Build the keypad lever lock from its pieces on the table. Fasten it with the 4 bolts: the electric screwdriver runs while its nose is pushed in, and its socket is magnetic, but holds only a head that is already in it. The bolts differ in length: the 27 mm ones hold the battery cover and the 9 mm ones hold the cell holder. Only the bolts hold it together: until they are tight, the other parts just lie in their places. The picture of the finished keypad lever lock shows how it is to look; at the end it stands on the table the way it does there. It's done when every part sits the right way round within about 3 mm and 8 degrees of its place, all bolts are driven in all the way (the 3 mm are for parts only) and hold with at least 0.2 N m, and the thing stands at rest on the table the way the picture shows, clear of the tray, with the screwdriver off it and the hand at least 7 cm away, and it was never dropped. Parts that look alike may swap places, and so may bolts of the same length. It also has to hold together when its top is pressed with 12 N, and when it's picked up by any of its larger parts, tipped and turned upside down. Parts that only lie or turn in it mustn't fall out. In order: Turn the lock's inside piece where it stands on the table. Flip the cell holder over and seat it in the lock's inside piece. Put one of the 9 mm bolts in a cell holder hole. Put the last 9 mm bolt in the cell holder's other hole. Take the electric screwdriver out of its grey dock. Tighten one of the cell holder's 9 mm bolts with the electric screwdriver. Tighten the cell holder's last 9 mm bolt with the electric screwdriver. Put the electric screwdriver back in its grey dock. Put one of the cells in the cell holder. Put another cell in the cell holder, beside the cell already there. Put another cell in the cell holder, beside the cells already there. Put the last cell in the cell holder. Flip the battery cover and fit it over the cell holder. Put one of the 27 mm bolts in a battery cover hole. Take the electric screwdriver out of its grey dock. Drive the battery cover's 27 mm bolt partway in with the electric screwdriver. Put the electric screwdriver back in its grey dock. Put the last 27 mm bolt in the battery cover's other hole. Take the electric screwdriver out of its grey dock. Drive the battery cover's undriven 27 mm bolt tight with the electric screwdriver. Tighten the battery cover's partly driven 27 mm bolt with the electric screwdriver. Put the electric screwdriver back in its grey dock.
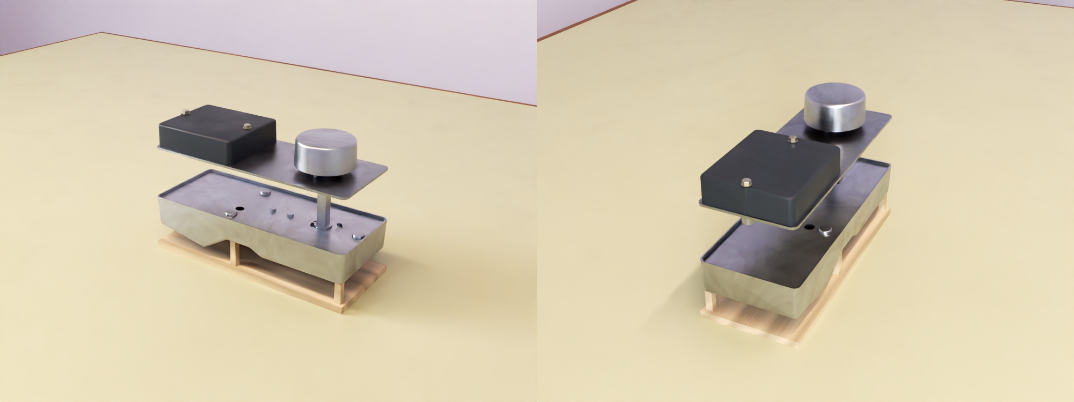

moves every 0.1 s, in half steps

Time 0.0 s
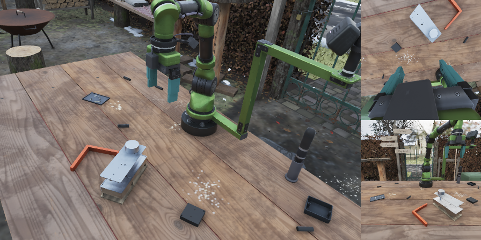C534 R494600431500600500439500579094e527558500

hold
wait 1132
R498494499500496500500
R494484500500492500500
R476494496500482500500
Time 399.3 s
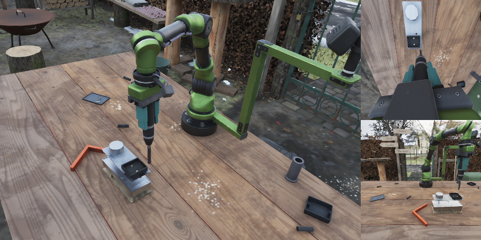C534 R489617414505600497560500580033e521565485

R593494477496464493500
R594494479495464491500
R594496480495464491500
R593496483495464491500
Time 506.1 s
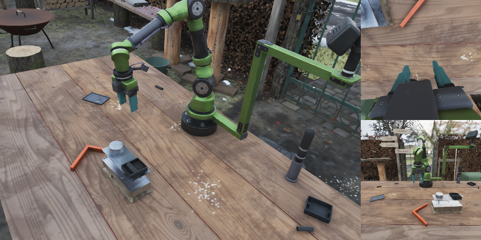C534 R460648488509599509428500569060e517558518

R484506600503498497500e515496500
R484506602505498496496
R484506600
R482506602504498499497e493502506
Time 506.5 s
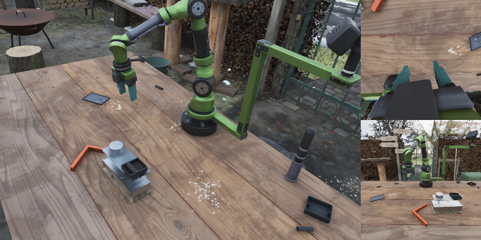C534 R456649510511599511427500568059e518558519

R482508600503496497500
R479508599503496497500
R480508601506498498500e477506513
R482508600506498498500
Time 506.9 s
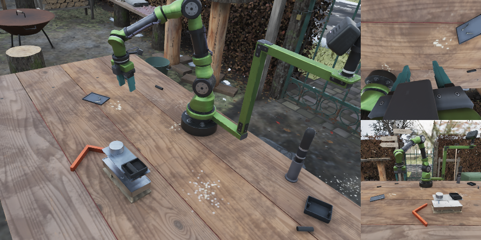C534 R452651533512598514425500566060e515559522

R482510600503496497500e470510512
R482512602503496497504
R482512600e462516514
R482514600504498499500
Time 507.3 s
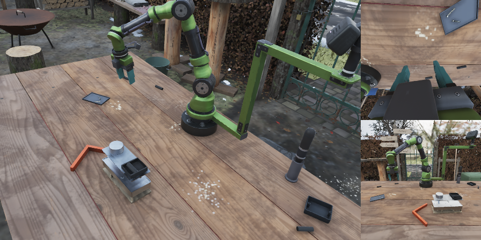C534 R448653555514598516424500565064e507562525

R481516598506496498500e455524518
R482516600
R481516598503498497500e450532522
R482520600503498497503e443538520
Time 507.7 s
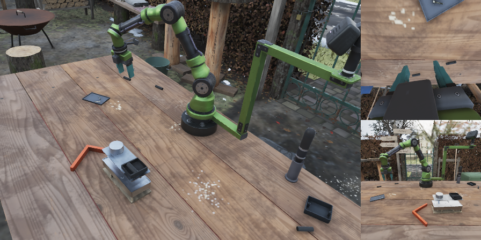C534 R444657577516597519423500563064e496568531

R481522596504496499503e444542522
R483524598506496498503e445548525
R483528598506496498503e443558526
R481534596506498498503e441568528
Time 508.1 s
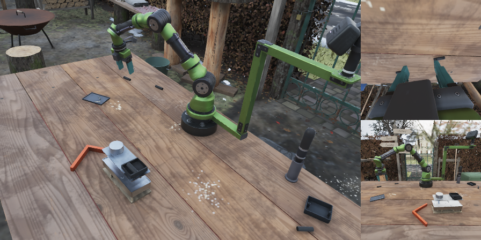C534 R441662598517596522421500561067e484579536

R480538593506498498495e442576532
R481544584506496498500e451580534
R487550572504496499500e459578532
R490550555504496499500e469568525
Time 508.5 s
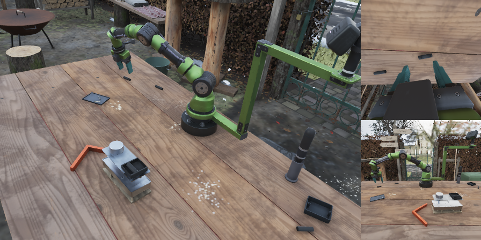C534 R437672617519595526420500559062e473596543

R493542529504496499500
R497528511
R499512504
hold
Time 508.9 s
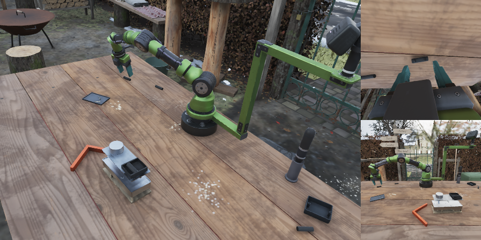C534 R436678621519594527418499558062e471602546

hold
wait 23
R500502500
R499514498
R499532496
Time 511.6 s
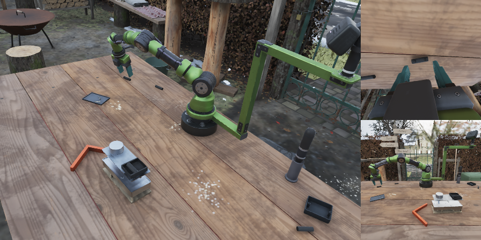C534 R436678621519594528418499558062e471602546

R499536496
R499530496
R499518498
hold
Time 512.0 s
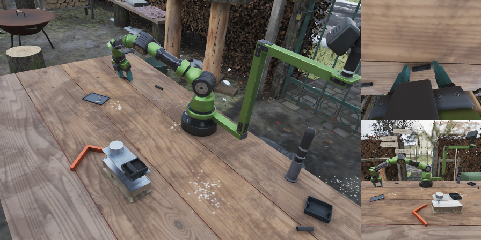C534 R436686620519594527419499558062e469605546

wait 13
R500500500500500500460
R500500500500500500460
R500500500500500500460
hold
hold
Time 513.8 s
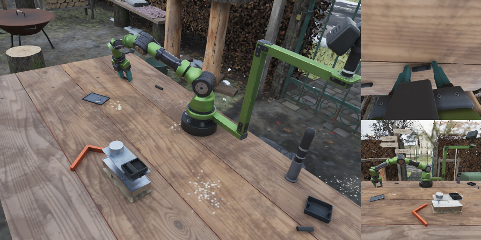C534 R436686620519594527419499558050e469605546

R500500500500500500460
R500500500500500500490
R500500500500500500490
R500500500500500500490
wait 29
R499490498500504500500
R499480496500510500500
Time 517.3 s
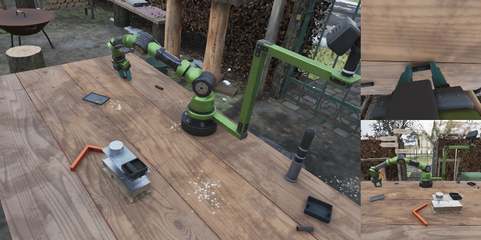C534 R436685620519594527419499559048e469605546

R498478484498520501500e495502489
R493484467498530501500
R488490449497536503500
R487492437497538503500
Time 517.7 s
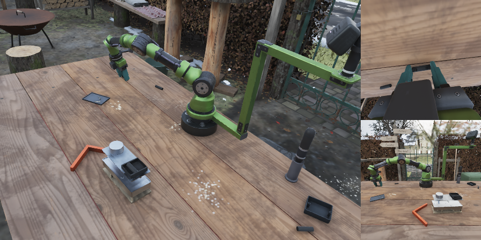C534 R435681614523595522433499574048e468605542

R486492427497538503500
R488494418499536502500
R488494410499536502500
R487494408497538503500
